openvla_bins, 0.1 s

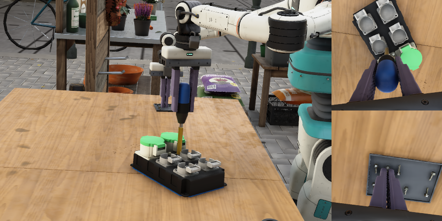R -5 -25 2228, -6 97 24, 99 2 16, 3. L 47 -11 1530, -6 96 28, -95 3 -31, 36. Base. Camera 1363, 6 -96 -27

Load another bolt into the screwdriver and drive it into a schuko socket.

128 128 128 128 128 128 0 128 128 128 128 128 128 1 128 128 128
